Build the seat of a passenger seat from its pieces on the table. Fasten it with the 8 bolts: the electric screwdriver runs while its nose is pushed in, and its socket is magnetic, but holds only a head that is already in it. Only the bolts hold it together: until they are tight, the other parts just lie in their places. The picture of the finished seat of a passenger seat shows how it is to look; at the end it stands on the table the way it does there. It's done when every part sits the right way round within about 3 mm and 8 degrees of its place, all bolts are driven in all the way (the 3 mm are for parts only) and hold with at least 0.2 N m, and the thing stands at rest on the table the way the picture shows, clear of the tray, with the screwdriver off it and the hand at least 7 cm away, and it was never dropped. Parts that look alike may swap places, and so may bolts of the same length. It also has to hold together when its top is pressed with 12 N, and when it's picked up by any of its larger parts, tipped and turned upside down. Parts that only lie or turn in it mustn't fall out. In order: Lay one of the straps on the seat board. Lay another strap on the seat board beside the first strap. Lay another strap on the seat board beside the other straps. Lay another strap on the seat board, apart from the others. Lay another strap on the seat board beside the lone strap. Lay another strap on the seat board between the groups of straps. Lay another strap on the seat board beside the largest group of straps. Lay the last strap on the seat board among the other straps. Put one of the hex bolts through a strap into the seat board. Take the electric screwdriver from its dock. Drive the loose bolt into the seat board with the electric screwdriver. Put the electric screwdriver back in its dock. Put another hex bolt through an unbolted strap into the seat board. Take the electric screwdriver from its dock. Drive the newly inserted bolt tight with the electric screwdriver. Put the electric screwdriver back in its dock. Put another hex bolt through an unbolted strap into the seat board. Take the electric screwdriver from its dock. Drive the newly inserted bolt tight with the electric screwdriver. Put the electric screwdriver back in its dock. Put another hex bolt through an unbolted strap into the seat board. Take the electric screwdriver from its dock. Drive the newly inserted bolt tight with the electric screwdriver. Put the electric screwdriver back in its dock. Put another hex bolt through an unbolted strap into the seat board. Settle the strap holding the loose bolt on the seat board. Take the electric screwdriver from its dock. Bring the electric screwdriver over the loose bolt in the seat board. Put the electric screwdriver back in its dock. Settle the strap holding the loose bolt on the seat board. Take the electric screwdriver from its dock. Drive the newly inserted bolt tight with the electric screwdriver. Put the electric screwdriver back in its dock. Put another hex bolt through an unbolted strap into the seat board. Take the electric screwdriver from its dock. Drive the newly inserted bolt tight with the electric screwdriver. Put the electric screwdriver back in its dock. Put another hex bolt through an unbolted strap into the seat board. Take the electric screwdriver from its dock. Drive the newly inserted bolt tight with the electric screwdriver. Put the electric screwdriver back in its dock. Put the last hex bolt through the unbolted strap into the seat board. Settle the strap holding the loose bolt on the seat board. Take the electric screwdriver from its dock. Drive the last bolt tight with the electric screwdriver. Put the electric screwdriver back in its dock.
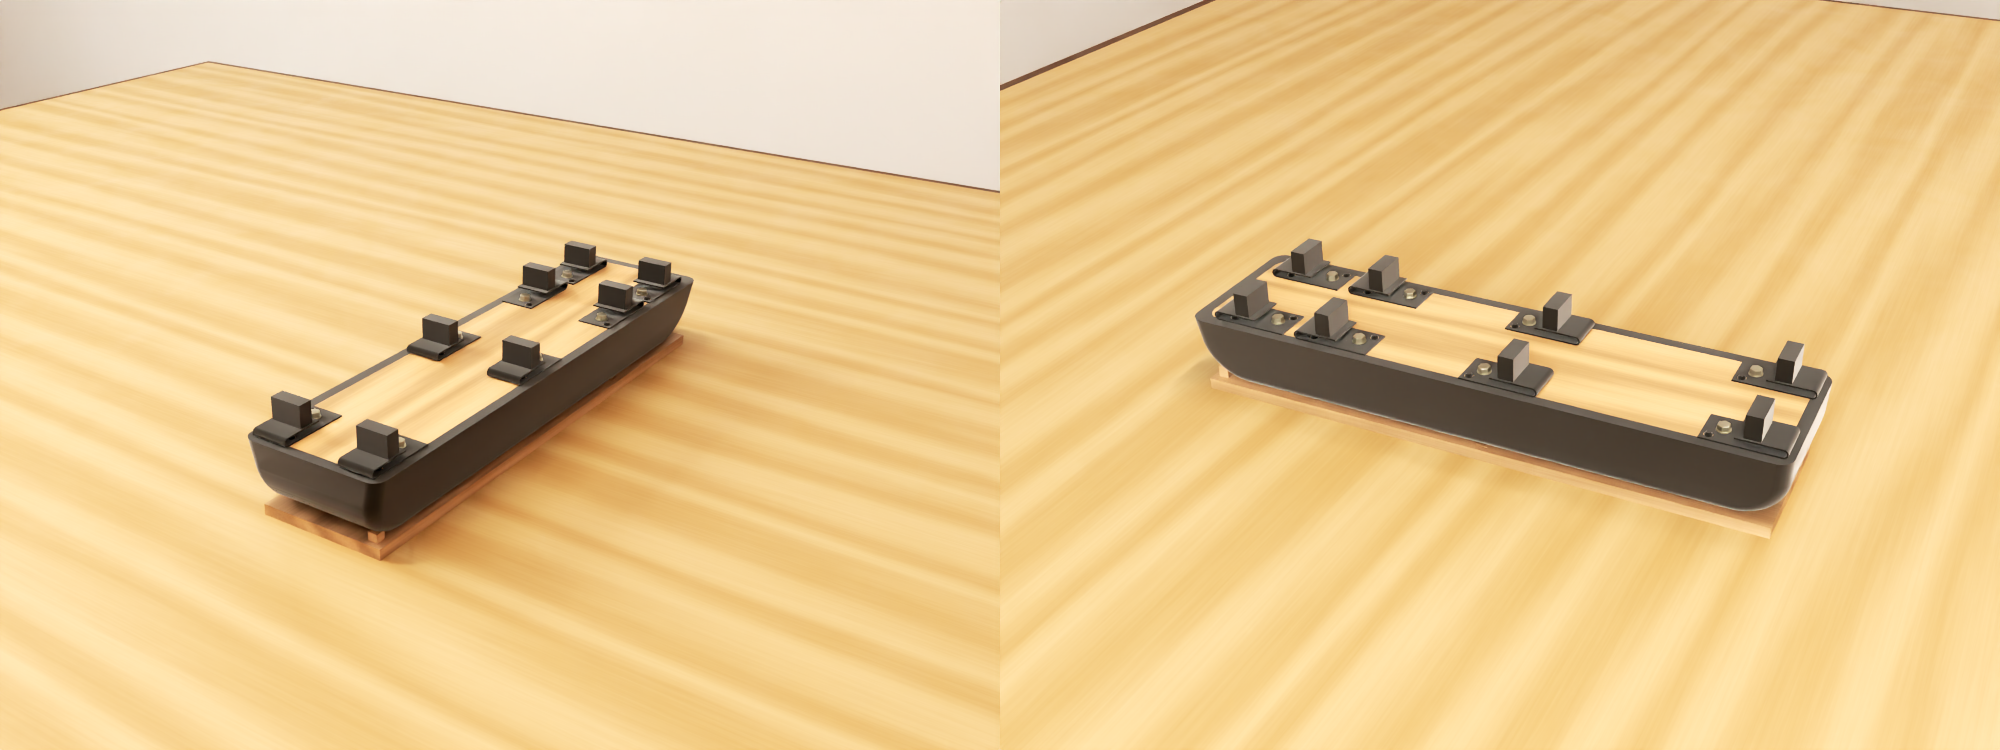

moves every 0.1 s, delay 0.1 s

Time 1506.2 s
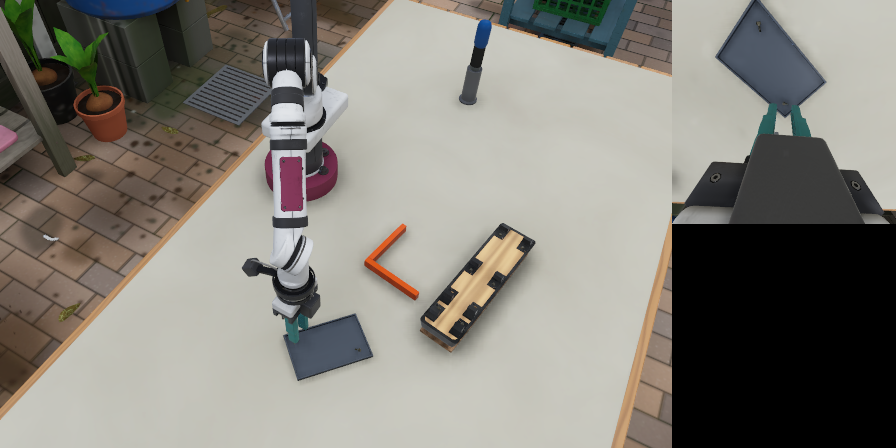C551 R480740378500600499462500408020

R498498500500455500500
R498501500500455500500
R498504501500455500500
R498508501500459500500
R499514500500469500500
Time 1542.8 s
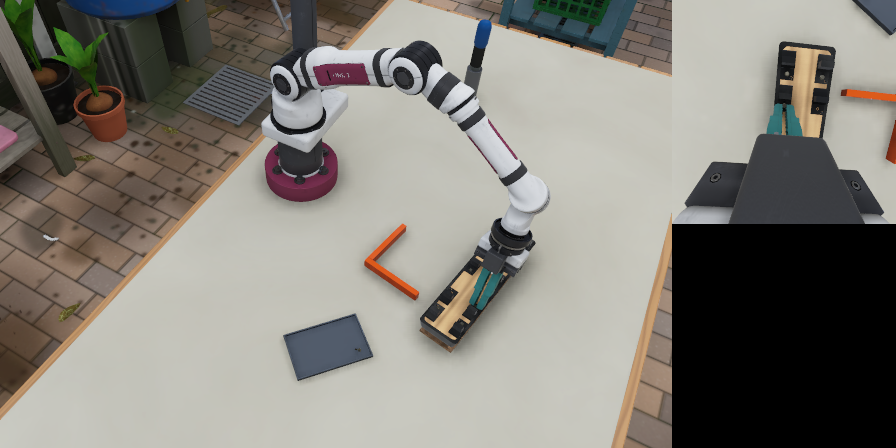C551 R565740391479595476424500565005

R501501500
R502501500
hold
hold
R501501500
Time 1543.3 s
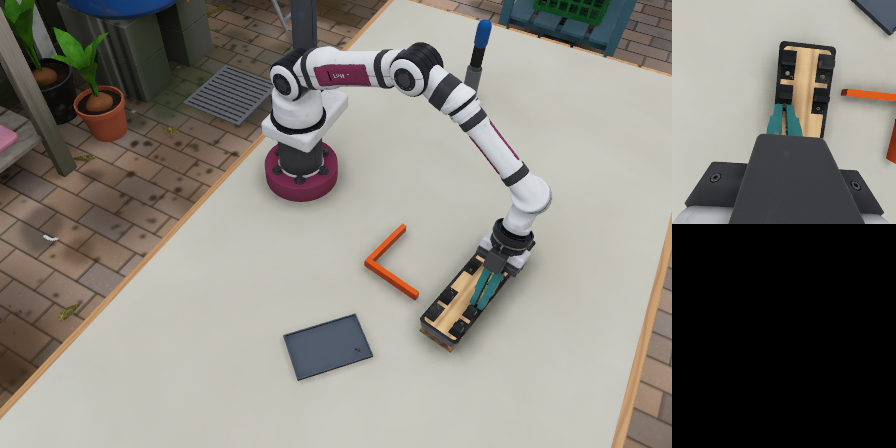C551 R565740391478594475424499565005

R500501500
R499501500
hold
hold
hold
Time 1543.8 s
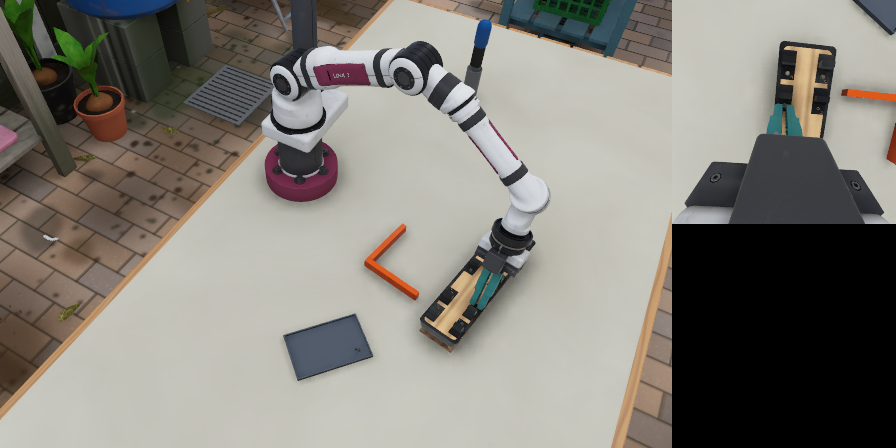C551 R565740392479595475424500565005

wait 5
R499501500500501500509
hold
R500500501
R500500501500500500509
hold
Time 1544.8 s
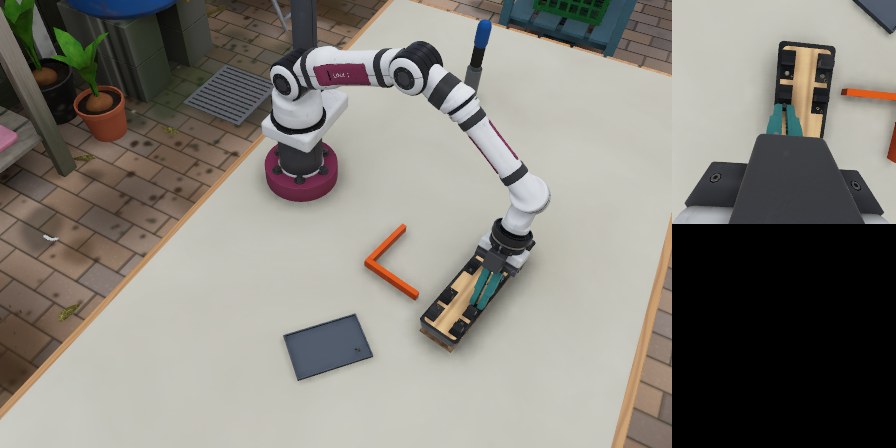C551 R565740392479595475425500566005

hold
R500500500
hold
R500500500500500500514
R500500500500500500506
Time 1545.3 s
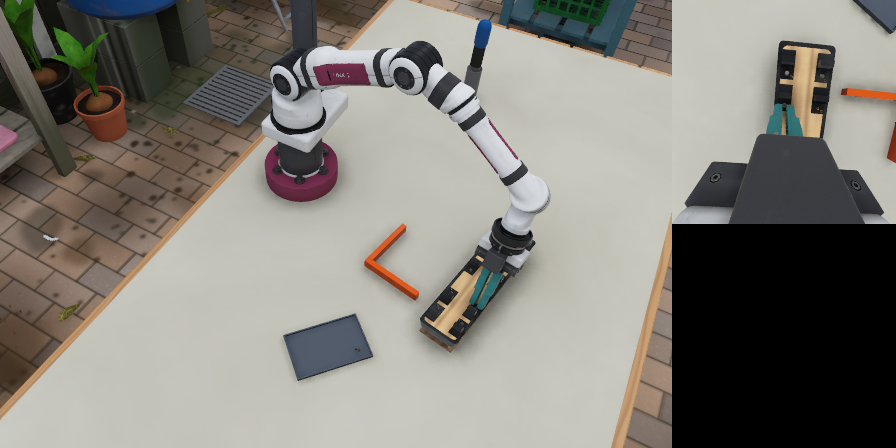C551 R565740392479595475425500566019

R500500500500500500497
hold
R500500500500500500497
R500498500
R500496501
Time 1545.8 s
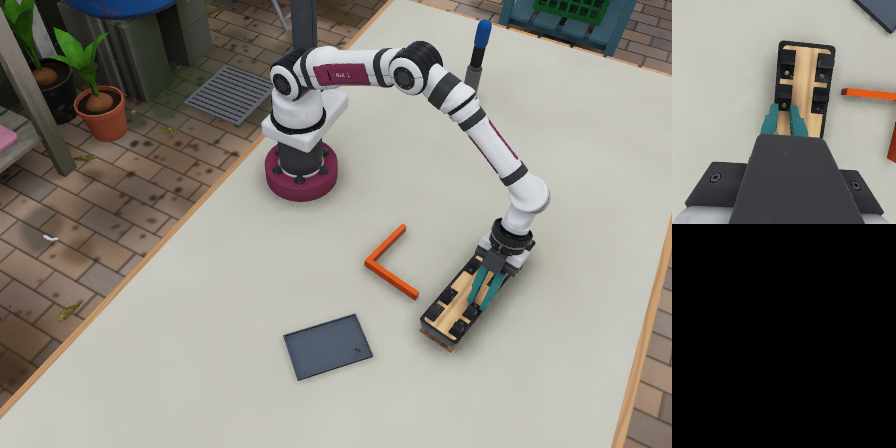C551 R565739392479595475425500566013

R501492501500500500497
R502490501500500500507
R501491500
R500494500
R500497500
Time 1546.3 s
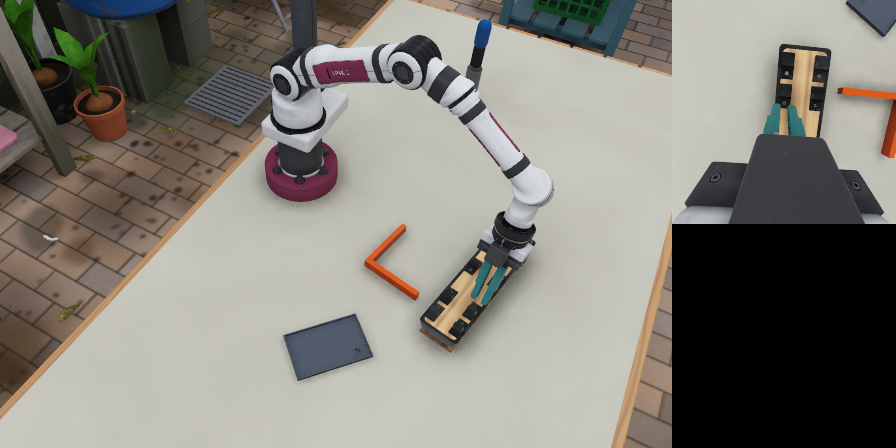C551 R566735392479595475425500566020

hold
hold
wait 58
R500500500500500500535
R500496503
R500491508
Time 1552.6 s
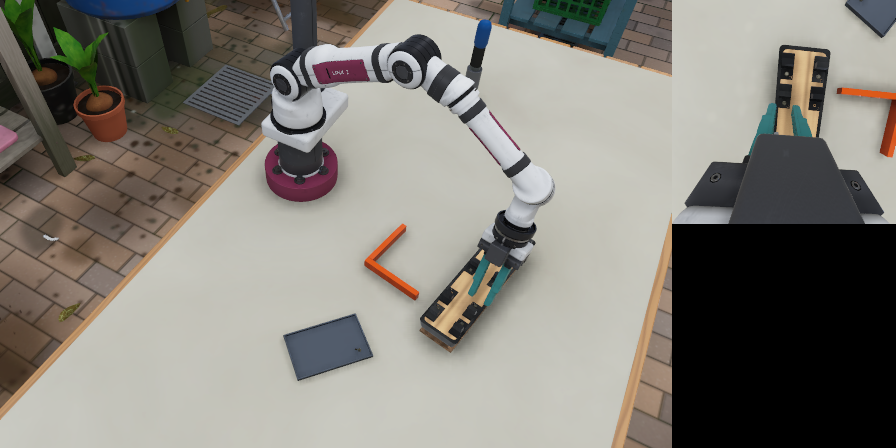C551 R566734393479595475425500566037

R500486519501494500500
R501483532501487499500
R501485542501481498500
R501488547502477498500
R502489549503473498500
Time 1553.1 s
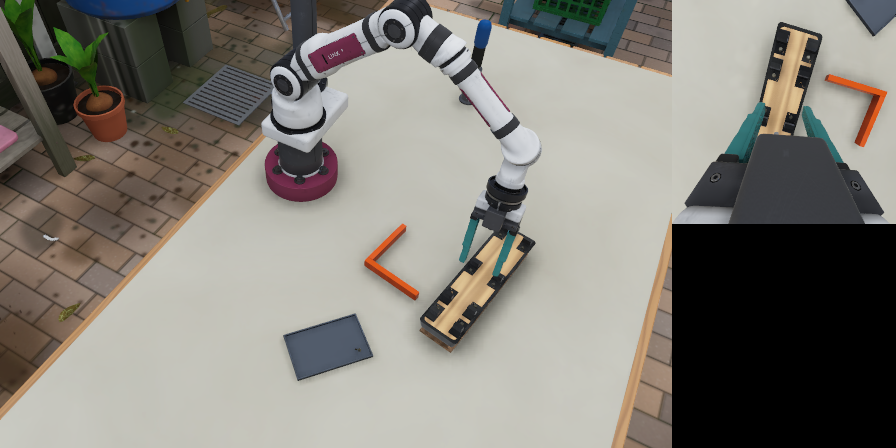C551 R567726413491595471408503538055

R503489551503470498500
R502490552502468497500
R501491552502467497500
R502493552502466497500
R503493552501466497500
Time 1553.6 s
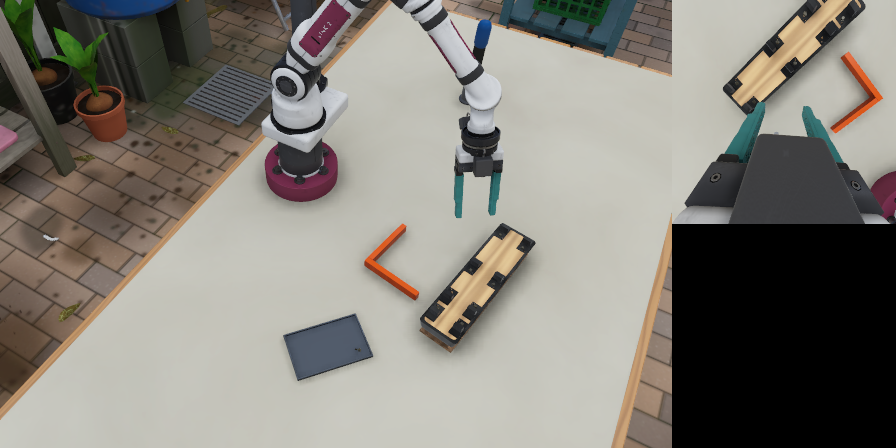C551 R568721441514595474403508477055

R504493552501466497500
R505493553501466497500
R506493552500465496500
R505493551500465495500
R505494551500466495500
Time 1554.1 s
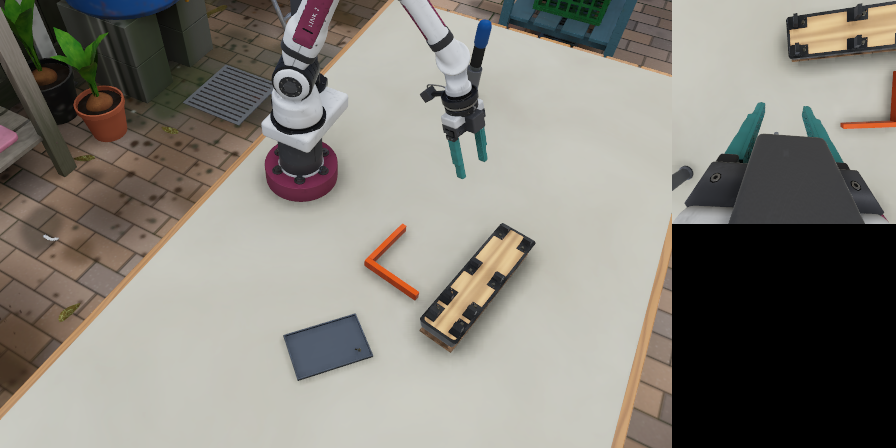C551 R571717466533593486432513428055

R505496552499466495500
R505497550499468495500
R504498546500471494500
R503498542500474495500
R504496538499477495500
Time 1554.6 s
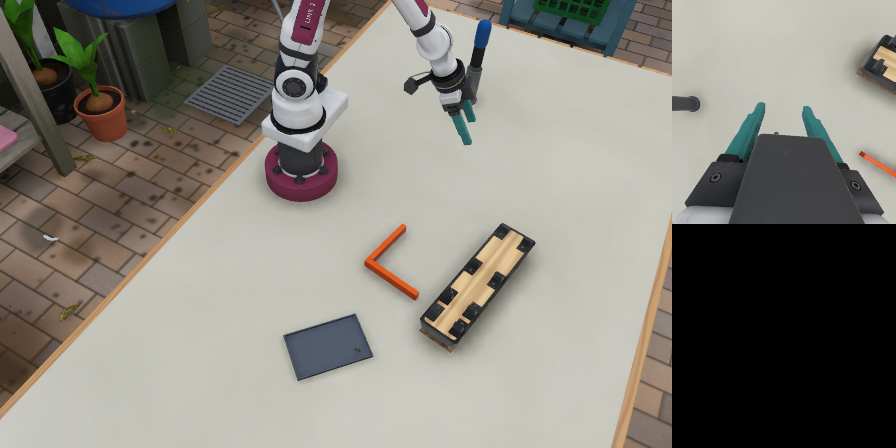C551 R574716493545589506487513402055

R504495536500479495500
R504496535500480495500
R505496535500479495500
R505496537500478494500
R506496542500477493500
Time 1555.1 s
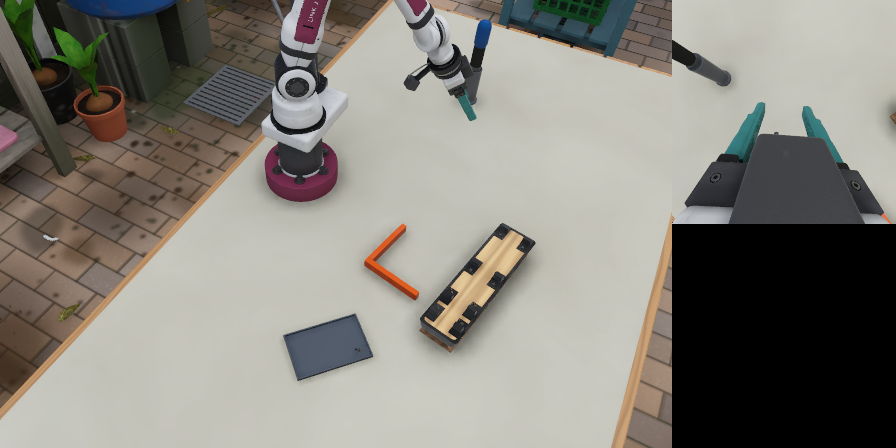C551 R576715510548585521522511403055

R507496547500475493500
R508496551500474492500
R508497552500475491500
R509499552501477492500
R511500552502480493500
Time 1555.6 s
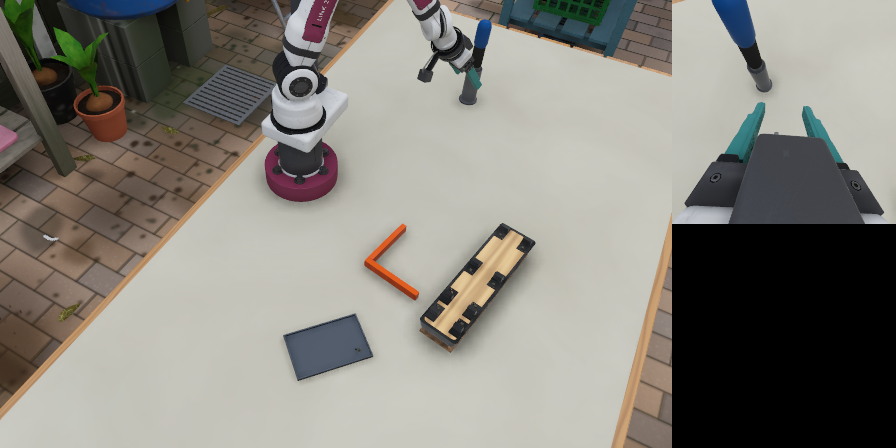C551 R581714539545579542566502425055

R516504551501486495500
R521508549501492497500
R521510538
R518509525
R514506515
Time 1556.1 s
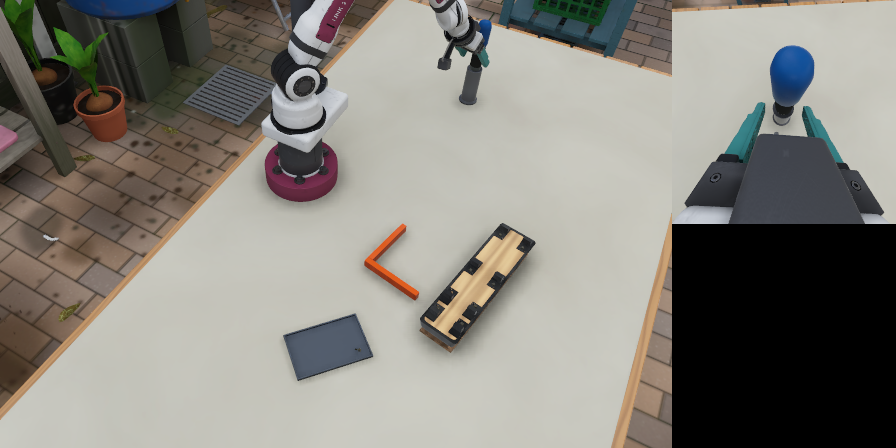C551 R591719559543577547573500432055

R509503510501500499500
R505501505
R502499502501500499460
R501499500500500500460
R501500500500500500460
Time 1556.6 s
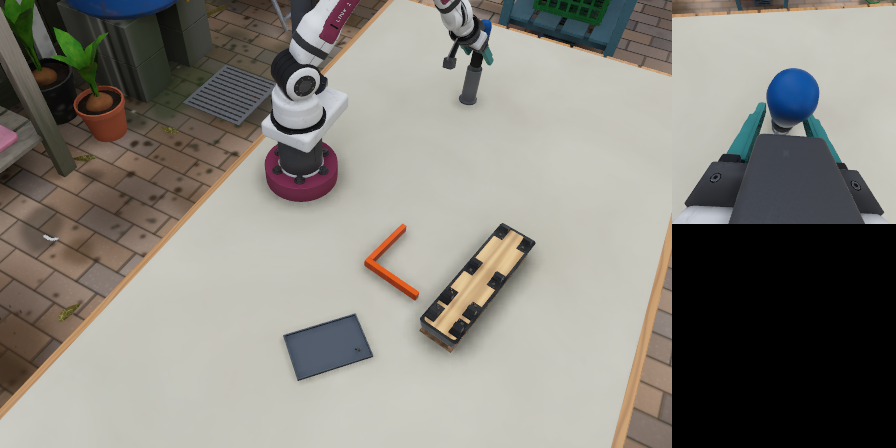C551 R593720561544577547573500432030

R500500500500500500462
hold
hold
hold
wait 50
R499495500
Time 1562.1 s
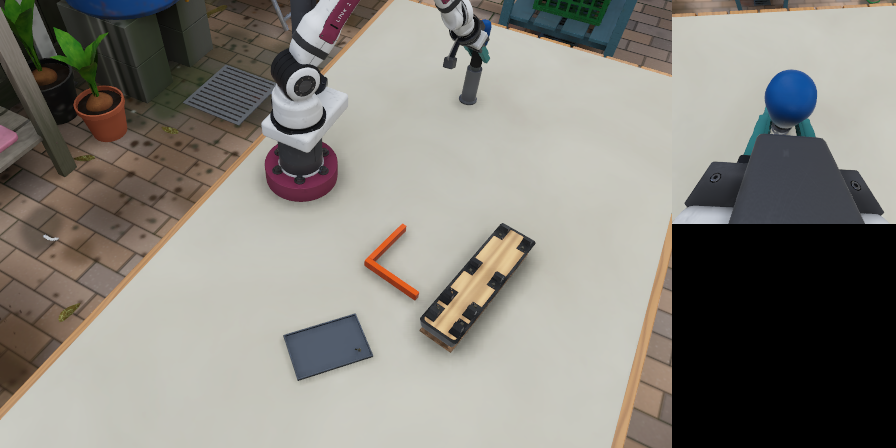C551 R593720561544576547573500432029

R498487499
R498478499
R499472500
R500467501
R500463501
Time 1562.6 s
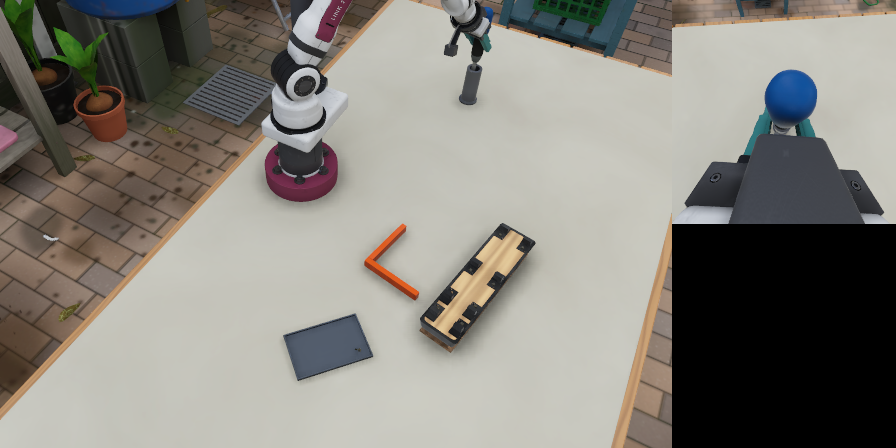C551 R592706561544577547573500432029

R499461496
R498462488
R498471476500503500500
R499487461499507502500
R500496453499511502500
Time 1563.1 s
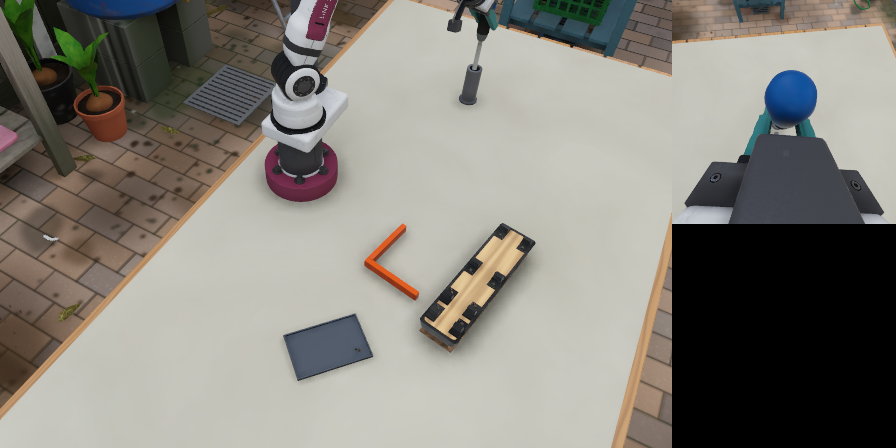C551 R591692550545577545570501429029

R501498450499517503500
R501498449498520504500
R500499448498522504500
R499500448498523503500
R498501448498524503500
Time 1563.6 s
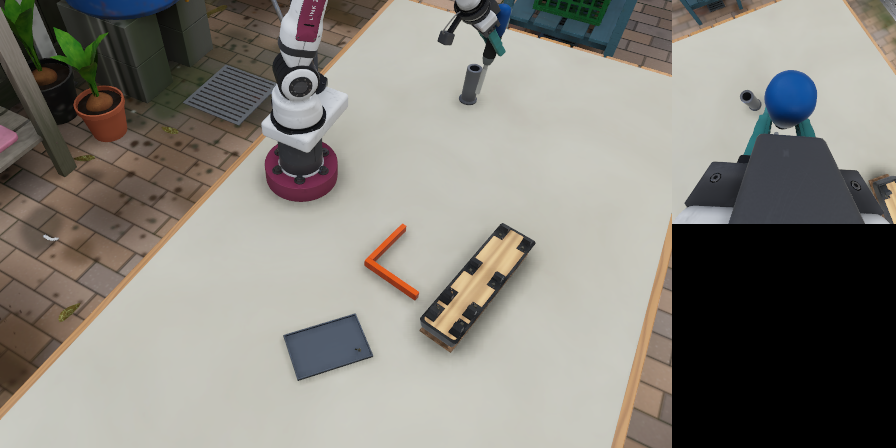C551 R590692520554581523535503407028

R498501447498524504500
R497499447498524503500
R497498447498525502500
R495499448499525502500
R494497447499525502500
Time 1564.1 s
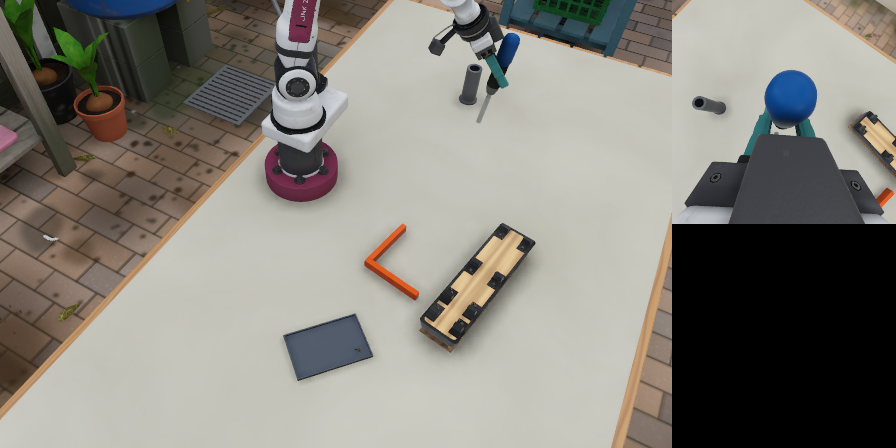C551 R587691494555584500495503400029

R495496447498525502500
R495498447498525502500
R493501447498525501500
R492503448498525501500
R491501449498526501500
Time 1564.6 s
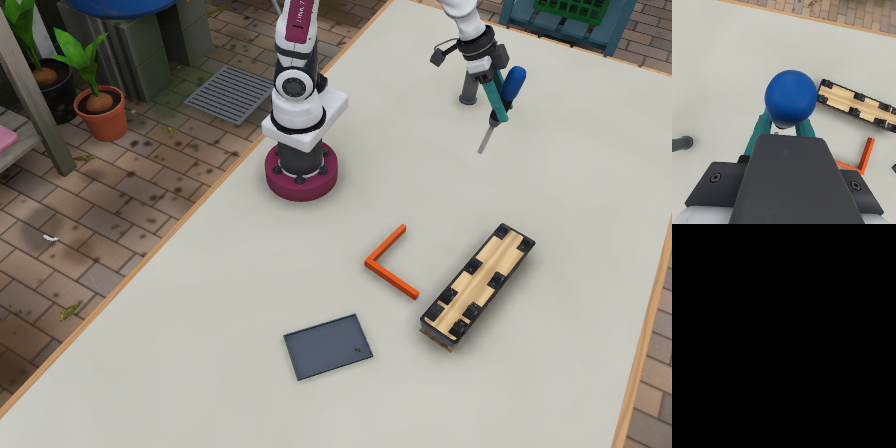C551 R583692463545585473447500415029

R502498514500493499500
hold
R502499514500493500500
hold
hold
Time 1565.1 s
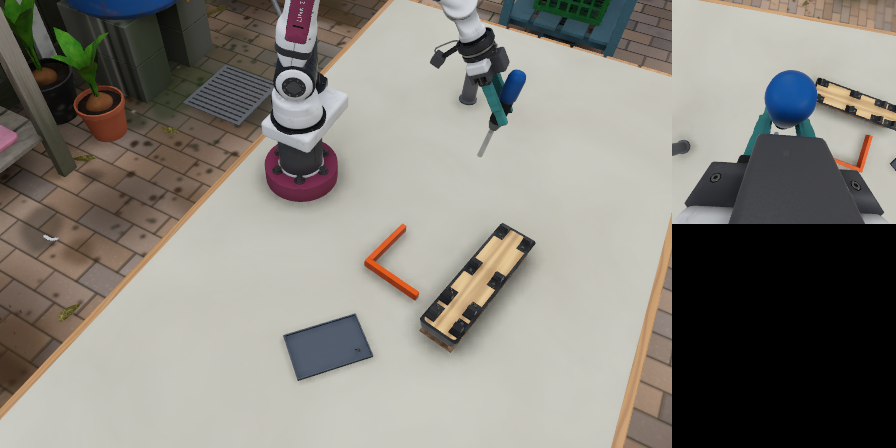C551 R584691469548585477456501410029

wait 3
R499498496500503500500
R496498484500509500500
R494499473499514500500
R493500470498515501500
R493500467498517501500
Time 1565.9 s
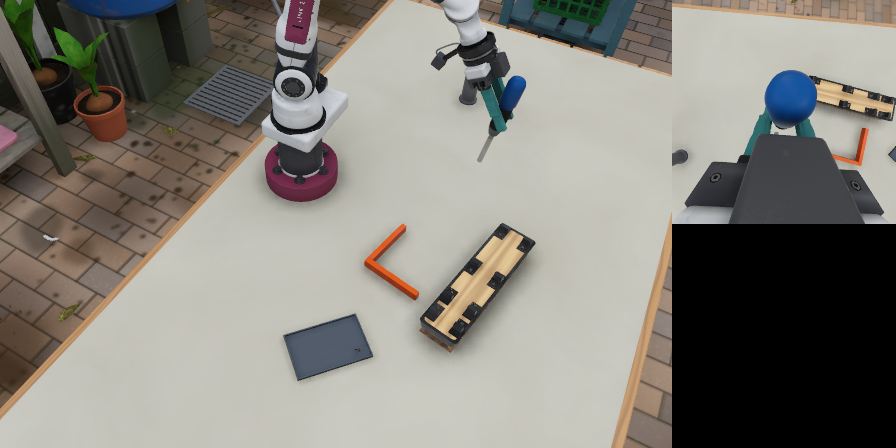C551 R582691461544585471444500417029

R490500458498521500500
R488500451498524500500
R488499450497526500500
R488500450497526500500
R488502450497526499500
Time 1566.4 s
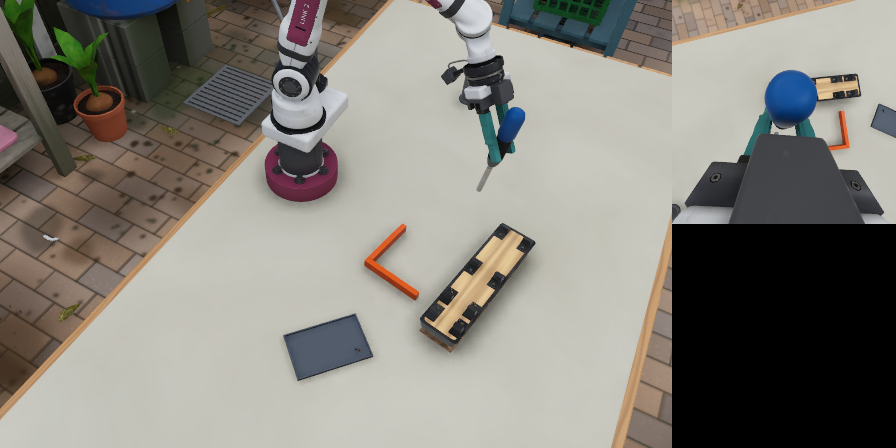C551 R575692434524584452412498452029

R488501451496526499500
R489501450495526499500
R489502450495526499500
R490503450495526500500
R490505451495525500500
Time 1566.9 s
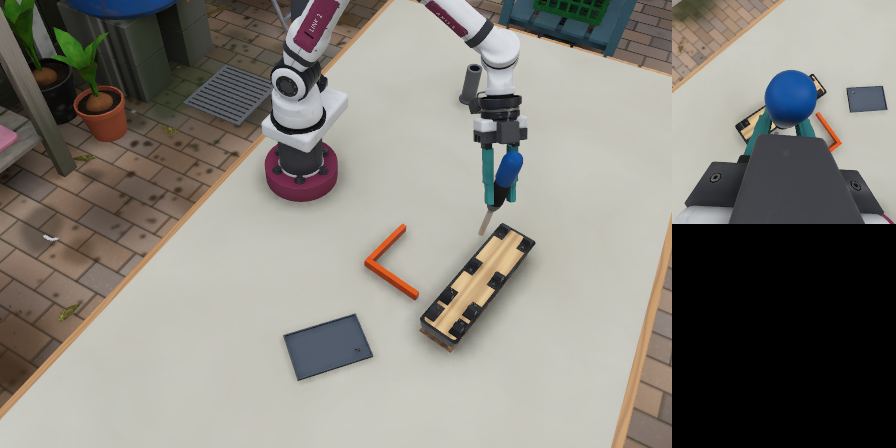C551 R569693410501581442400498494029

R489508454495523499500
R490510460495520499500
R492510470496515500500
R495510480497510500500
R497507490498505499500
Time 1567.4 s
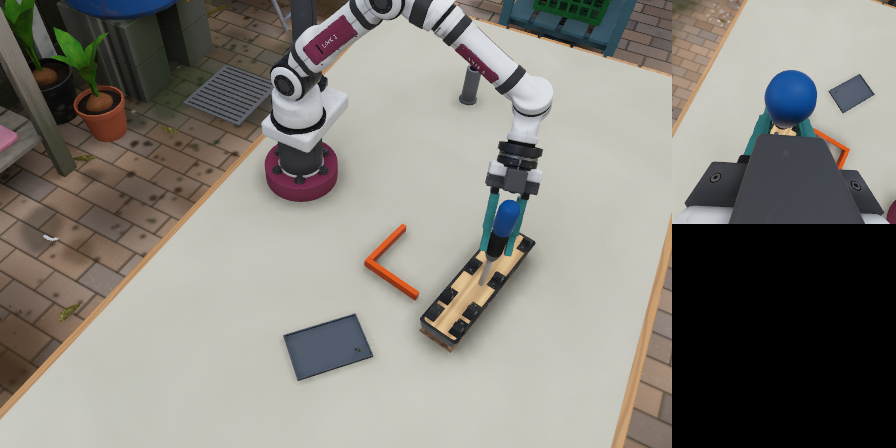C551 R564699389480577440405499531029

R499505496
R500502499499501500500
R500500500
hold
hold
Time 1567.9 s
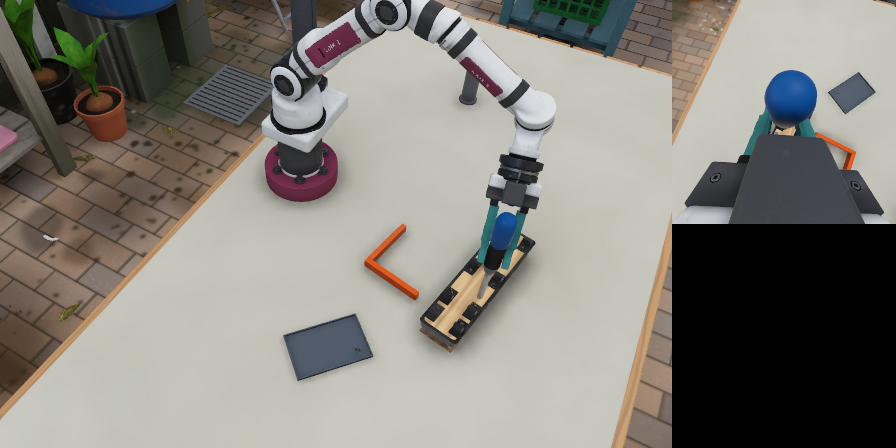C551 R563701387478576439406500534029

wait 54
R500501500
R500504500
R500505500
R500505501
R500505501
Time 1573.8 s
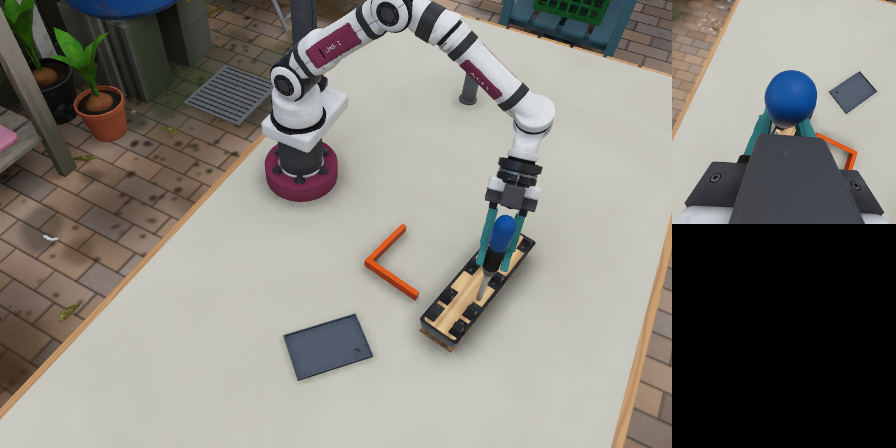C551 R563703387478576439406500534029

R500505500
R499505500
R499505500
R499505500
R500504500
